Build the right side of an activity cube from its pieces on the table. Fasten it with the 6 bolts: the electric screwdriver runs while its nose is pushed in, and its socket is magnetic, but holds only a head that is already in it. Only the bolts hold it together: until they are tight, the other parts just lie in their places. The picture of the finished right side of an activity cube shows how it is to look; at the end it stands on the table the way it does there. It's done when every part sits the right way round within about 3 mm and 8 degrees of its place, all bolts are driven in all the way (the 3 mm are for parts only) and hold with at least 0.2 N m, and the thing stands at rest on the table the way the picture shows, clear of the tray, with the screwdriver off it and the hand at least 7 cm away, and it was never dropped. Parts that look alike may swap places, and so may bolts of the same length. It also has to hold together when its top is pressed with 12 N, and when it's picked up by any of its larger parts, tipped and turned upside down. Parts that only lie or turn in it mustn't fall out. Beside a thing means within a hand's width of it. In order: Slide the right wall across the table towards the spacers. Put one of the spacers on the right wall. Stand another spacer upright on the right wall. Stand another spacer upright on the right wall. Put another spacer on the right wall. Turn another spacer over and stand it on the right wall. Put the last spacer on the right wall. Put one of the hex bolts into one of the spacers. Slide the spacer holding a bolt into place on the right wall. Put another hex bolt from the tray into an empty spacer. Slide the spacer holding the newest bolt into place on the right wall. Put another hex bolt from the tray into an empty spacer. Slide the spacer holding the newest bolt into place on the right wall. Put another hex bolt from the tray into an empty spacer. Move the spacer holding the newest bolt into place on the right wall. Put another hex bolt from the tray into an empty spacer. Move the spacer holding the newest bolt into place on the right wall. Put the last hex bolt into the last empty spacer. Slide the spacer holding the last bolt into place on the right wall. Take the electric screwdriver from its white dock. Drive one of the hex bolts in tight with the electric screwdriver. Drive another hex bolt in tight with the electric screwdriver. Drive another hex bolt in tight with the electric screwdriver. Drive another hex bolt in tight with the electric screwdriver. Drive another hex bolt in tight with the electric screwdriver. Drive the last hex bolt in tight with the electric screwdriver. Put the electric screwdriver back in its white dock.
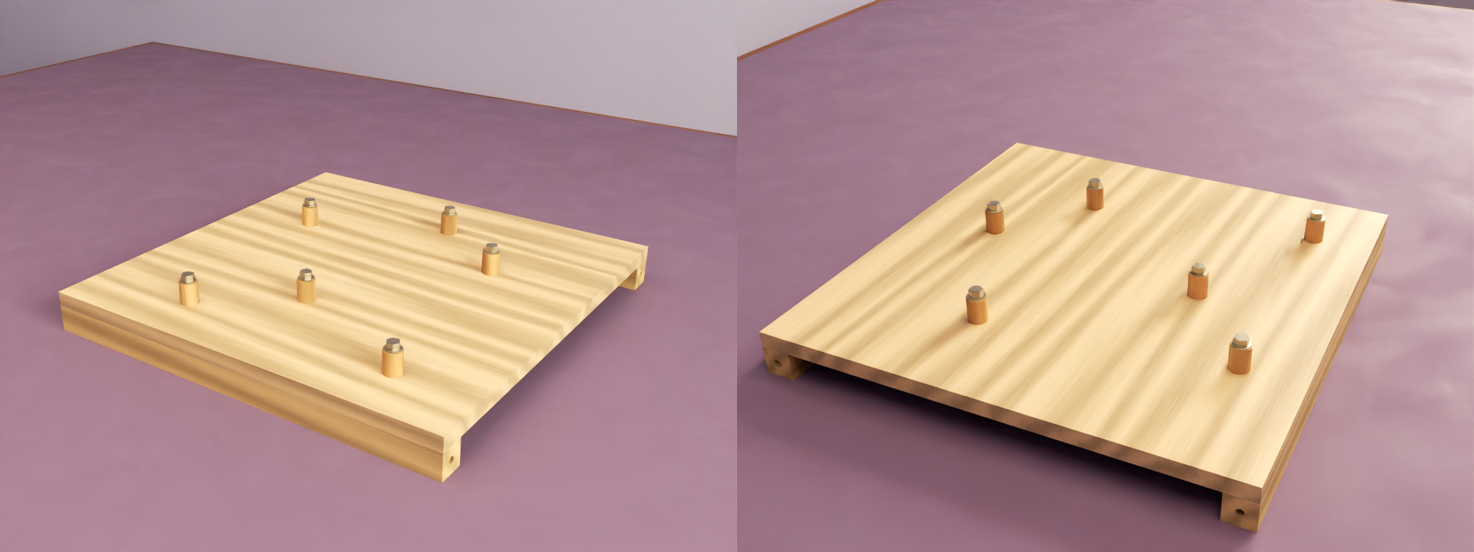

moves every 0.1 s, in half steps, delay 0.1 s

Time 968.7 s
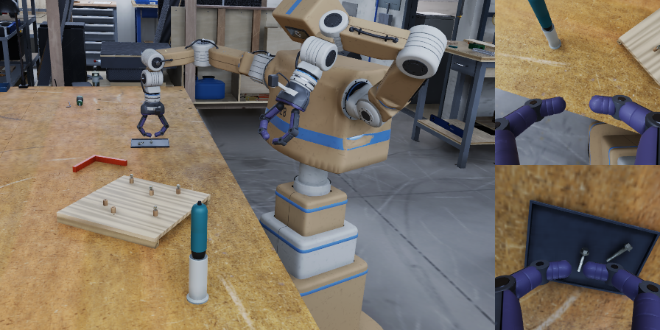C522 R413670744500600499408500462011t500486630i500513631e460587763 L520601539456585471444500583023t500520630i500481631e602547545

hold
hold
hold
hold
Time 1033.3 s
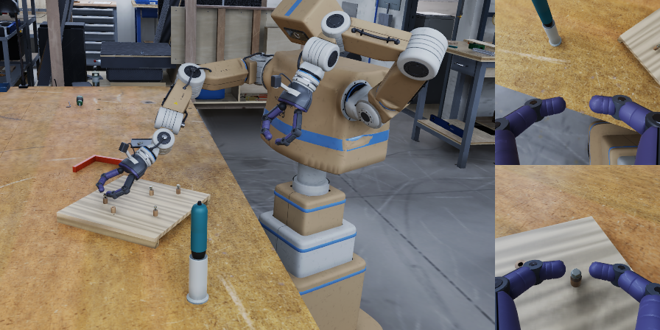C522 R407659586437549440431500572023t500480630i500519631e457595678 L521601539456585471444500583023t500520630i500481631e602547546

R506476554510502487500
R509492577513502482500t500502500i500497499
R511498589516502477500t500504499i500494498
R511498601519504476500t500505498i500493497
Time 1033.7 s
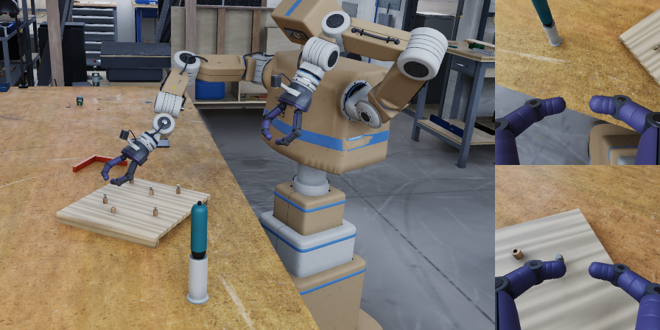C522 R408657600443561445432502573019t500482629i500517630e451586689 L521601539456585471444500583023t500520630i500481631e602547546

R512498602519504476500t500500501i500501501
R514500603520504474500i500502502
R513500605520504474500i500503502
R512498602520504474500t500501500
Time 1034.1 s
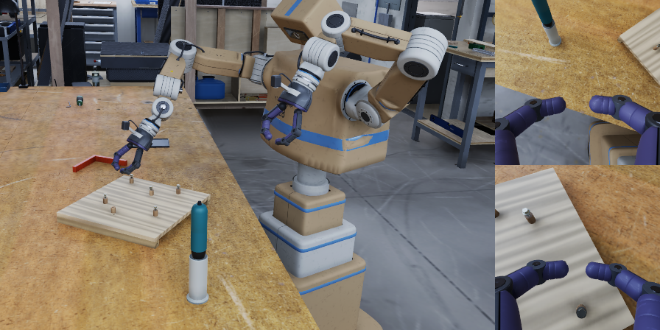C522 R411657621453576455434504575018t500482630i500516631e448580703 L521601539456585471444500583023t500520630i500481631e602547546

R512498602520504474500t500501500
R512498602521504475500t500501500i500499500
R514500603521506475500
R513500605521506475500t500501499i500498499
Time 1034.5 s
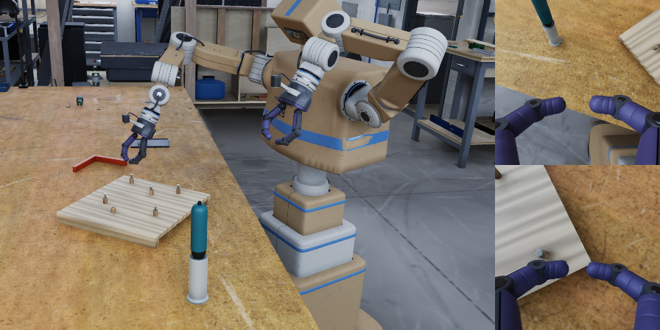C522 R414658642465588467437504578016t500483630i500516631e447575716 L521601539456585471444500583023t500520630i500481631e602547546

R511502604521504475500t500504498i500495497
R512500602521504475500t500505498i500493497
R513498600520506477500t500504498i500494497
R514500603521506475500i500496499
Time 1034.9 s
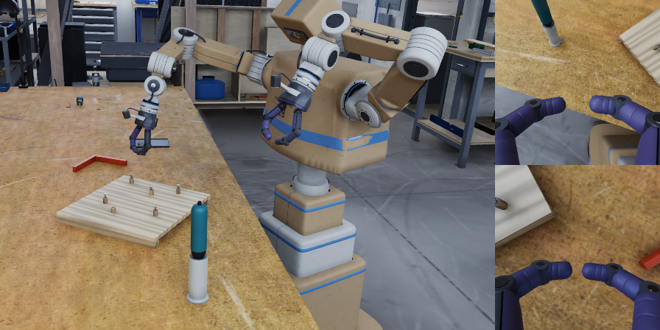C522 R417658664479596481440503580006t500488628i500510628e448573726 L521601539456585471444500583023t500520630i500481631e602547546

R514506603521506475500t500498502i500504503
R512514602520504477500i500504503
R514526603518504481500t500498502
R513536598515504486500
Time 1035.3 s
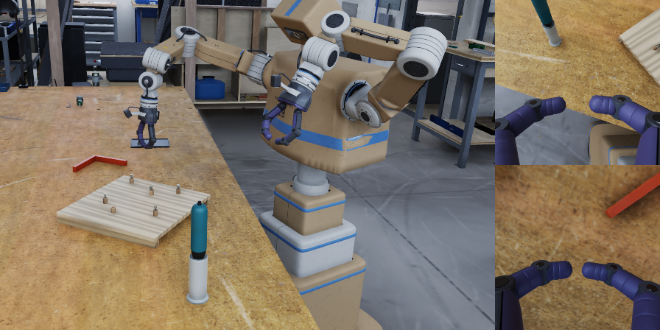C522 R420661685494600494443502582010t500486630i500513630e449574734 L521601539456585471444500583023t500520630i500481631e602547546

R511540592510502490500
R509534572507502495500
R509524549
R508512526
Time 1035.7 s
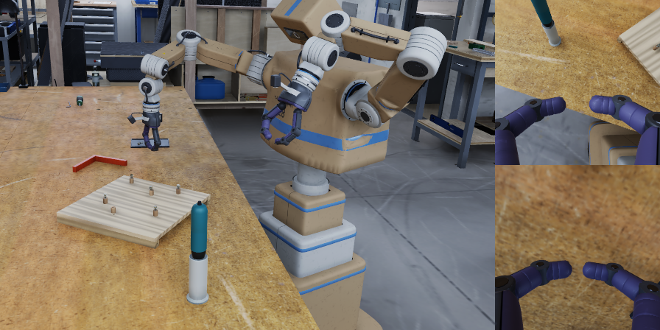C522 R422669700499600500445500583010t500486630i500513630e450578742 L520601540456585471444500583023t500520630i500481631e602547546

hold
hold
hold
R502496501
hold
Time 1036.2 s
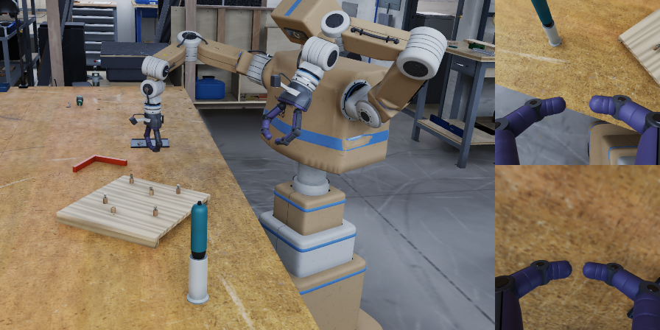C522 R422670702499600500445499583010t500486630i500513630e450579743 L520601539456585471444500583023t500520630i500481631e602547546

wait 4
B498495502
B494487506
B489476510
R501498505498500499500 B484466514
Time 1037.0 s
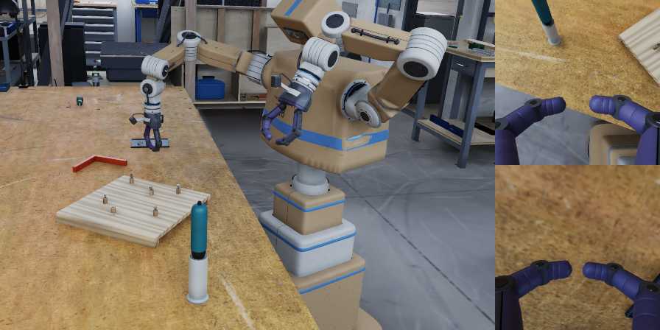C522 R421669703499600500444499583010t500486630i500513630e448579747 L521602542457585471443499582023t500520630i500481631e603547552

B481458518
B478452521
B476447523
B475445524
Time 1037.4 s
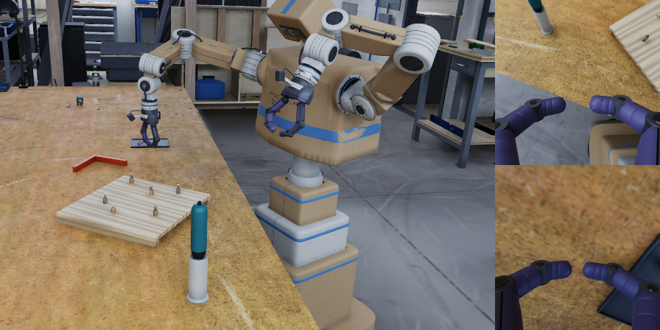C522 R416669716499600500440500580010t500486630i500513630e440579761 L525601560458585468439500579023t500520630i500481631e606547575

B475444524
B476445523
B478450521
B481457518
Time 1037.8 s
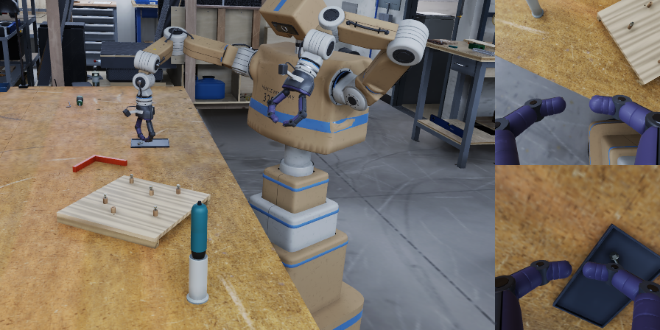C522 R408670730499600499434500575010t500486630i500513630e430579776 L527601583461585465433500575023t500520630i500481631e607547602

B484466514
B488475511
B494486506
hold
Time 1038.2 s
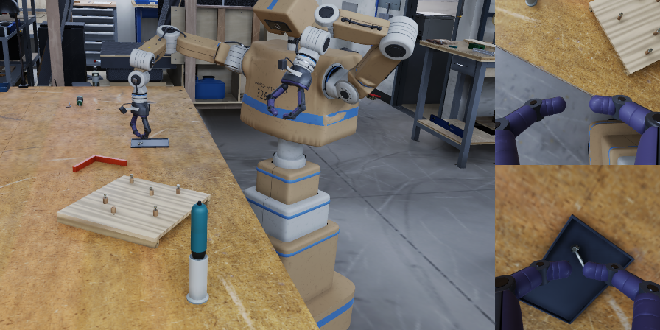C522 R403670738500600499431500573010t500486630i500513630e424579783 L528601595462585463431500572023t500520630i500481631e607548615

hold
hold
hold
hold
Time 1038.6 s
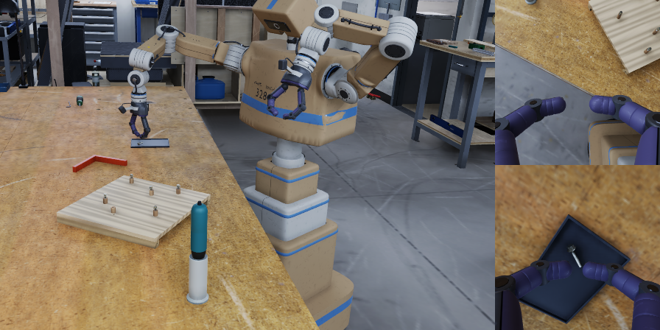C522 R403669738499600500431500573010t500486630i500513630e424579784 L528601595462585464430500572023t500520630i500481631e607547616

R502498501
hold
hold
hold
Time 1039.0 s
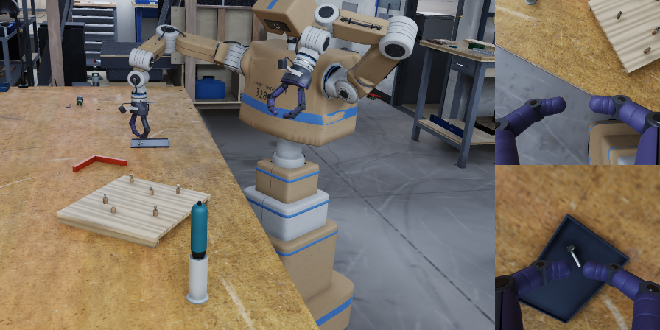C522 R403670738499600500431500573010t500486630i500513630e424579784 L528601595462585464431500572023t500520630i500481631e607547616

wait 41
R503498500
R504504498
R505512497
R504522498
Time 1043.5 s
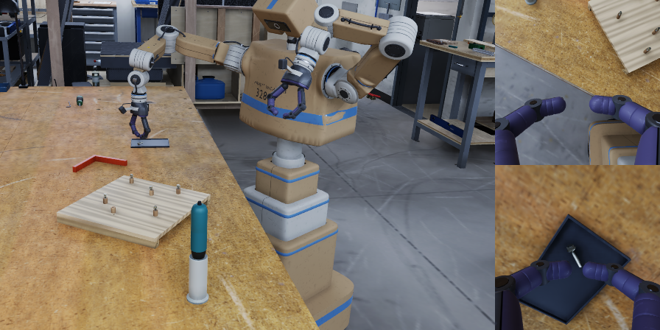C522 R403671738500600500431500573010t500486630i500513630e424579783 L528601595462585464431500572023t500520630i500481631e607547616

R503528500
R502526501
R502516501
R503508500
